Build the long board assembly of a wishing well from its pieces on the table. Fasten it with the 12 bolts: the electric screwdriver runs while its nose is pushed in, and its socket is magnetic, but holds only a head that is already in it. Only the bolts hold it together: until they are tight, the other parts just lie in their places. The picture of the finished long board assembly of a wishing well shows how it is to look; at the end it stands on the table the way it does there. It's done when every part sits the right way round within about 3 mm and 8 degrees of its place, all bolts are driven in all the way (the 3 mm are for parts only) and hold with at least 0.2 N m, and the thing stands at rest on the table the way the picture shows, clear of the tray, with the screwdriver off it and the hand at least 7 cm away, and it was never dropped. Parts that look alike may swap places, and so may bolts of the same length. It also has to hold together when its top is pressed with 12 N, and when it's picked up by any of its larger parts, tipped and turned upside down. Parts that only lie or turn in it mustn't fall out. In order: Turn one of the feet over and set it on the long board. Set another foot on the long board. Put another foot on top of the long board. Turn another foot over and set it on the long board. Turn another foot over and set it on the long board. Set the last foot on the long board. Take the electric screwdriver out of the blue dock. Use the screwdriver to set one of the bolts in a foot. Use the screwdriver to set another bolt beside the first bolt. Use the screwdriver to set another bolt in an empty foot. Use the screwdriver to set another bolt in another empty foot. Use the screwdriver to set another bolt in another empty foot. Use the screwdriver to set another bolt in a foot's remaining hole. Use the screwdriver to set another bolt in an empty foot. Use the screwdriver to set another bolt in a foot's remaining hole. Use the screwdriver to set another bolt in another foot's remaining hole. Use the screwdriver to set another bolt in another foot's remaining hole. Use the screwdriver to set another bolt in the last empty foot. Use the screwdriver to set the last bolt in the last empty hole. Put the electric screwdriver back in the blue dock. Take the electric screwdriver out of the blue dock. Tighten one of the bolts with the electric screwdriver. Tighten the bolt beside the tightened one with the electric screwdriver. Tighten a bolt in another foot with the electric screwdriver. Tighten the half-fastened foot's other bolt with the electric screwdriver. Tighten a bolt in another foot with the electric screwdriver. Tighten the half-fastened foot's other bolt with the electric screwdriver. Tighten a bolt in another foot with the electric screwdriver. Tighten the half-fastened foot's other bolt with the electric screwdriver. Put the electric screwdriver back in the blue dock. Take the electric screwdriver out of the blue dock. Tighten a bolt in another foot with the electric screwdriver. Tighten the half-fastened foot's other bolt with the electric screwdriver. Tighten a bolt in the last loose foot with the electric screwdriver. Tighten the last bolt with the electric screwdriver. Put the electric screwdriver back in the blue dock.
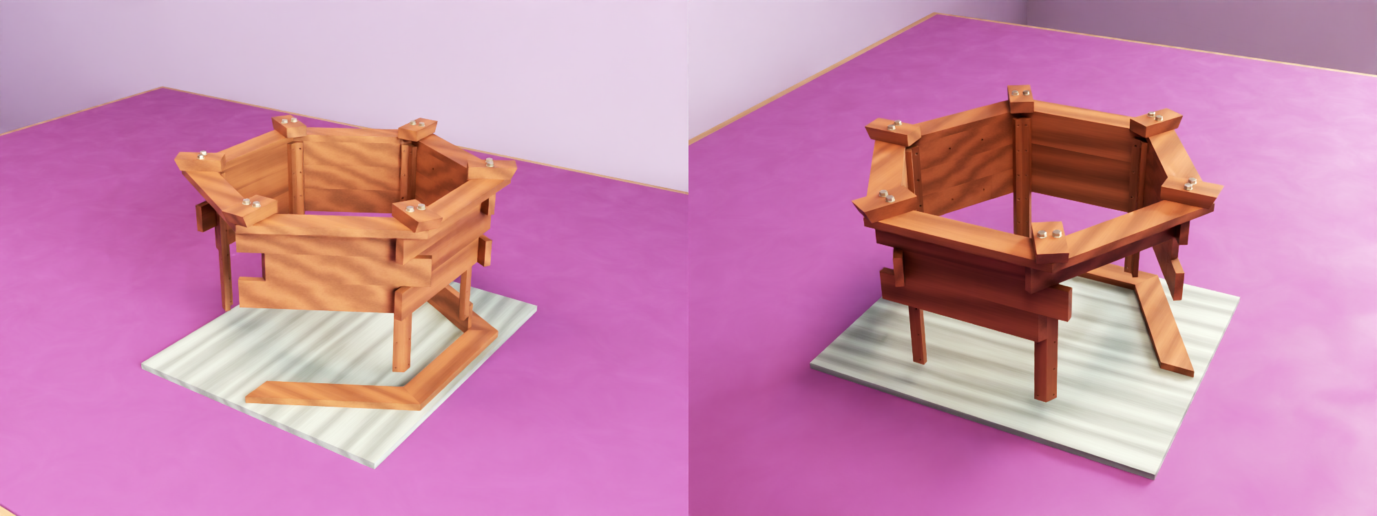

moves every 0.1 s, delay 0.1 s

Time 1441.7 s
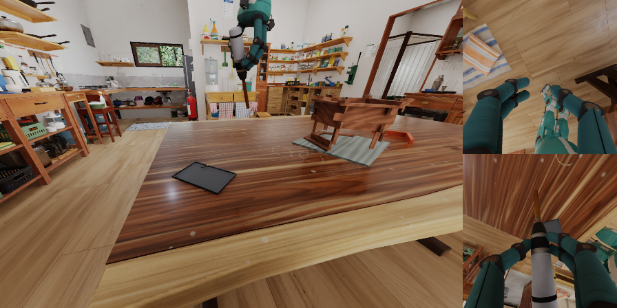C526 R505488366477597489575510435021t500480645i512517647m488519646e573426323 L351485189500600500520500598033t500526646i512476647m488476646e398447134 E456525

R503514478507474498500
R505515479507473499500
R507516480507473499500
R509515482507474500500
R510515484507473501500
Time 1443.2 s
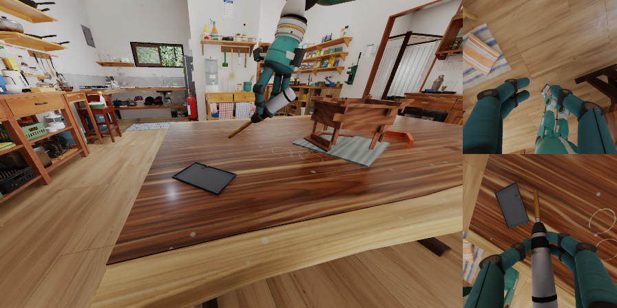C526 R519516348475597498564518575021t500480645i512517647m488519646e602455320 L351486189500600500520500598033t500526646i512476647m488476646e398447134 E456525

R503517512502474508500i500481492
R500517513502474507500
R498515513502476506500
R498514512501481505500e488496509
R498512512501484505500e493516509
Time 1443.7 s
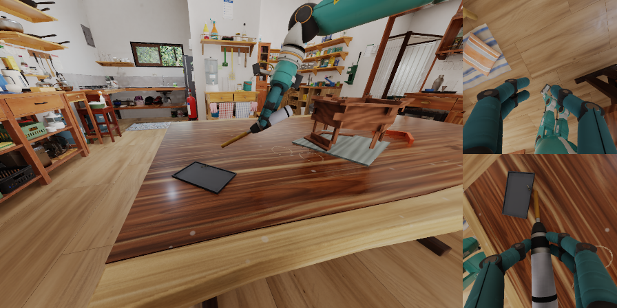C526 R520525354466593487519521596021t500480645i512517647m488519646e601454321 L351485189500600500520500598033t500526646i512476647m488476646e398446134 E456525

R497512512500486505500
R497514510500487504500
R498515504500492502500
R498513499
R499507499
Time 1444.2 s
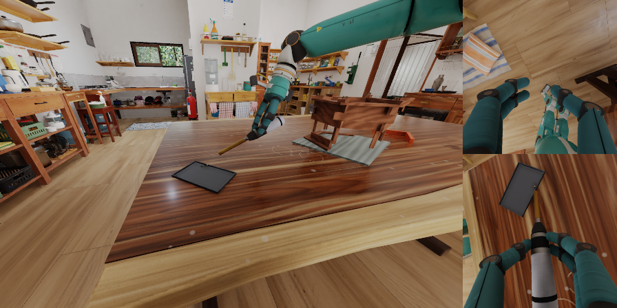C526 R519532359463590478494521598021t500480645i512517647m488519646e597466325 L351485189500600500520500598033t500526646i512476647m488476646e398446134 E456525

hold
hold
hold
hold
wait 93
R496500498
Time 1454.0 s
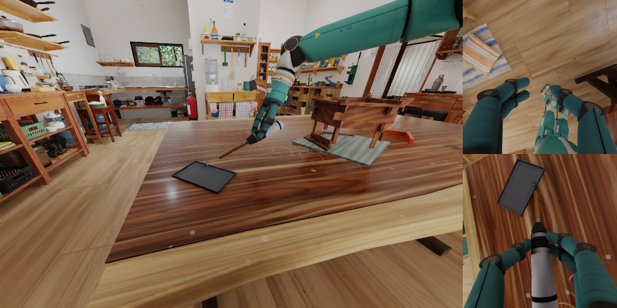C526 R518534359463590478494521598021t500480645i512517647m488519646e597468326 L351485189500600500520500598033t500526646i512476647m488476646e398446134 E456525

R492501497
R490502496
R489503496
R489504496
R491505497
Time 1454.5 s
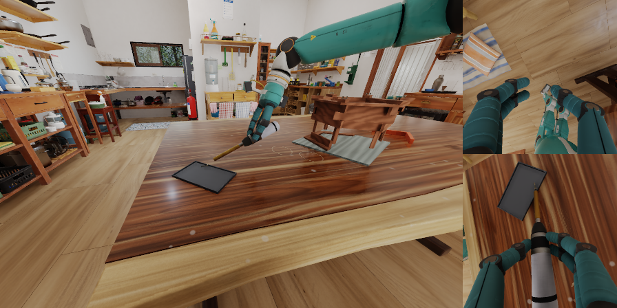C526 R514535357463590478494521598021t500480645i512517647m488519646e596470327 L351485189500600500520500598033t500526646i512476647m488476646e398446134 E456525

R494505498
R496504498
R496502499
R496502500
R496502500
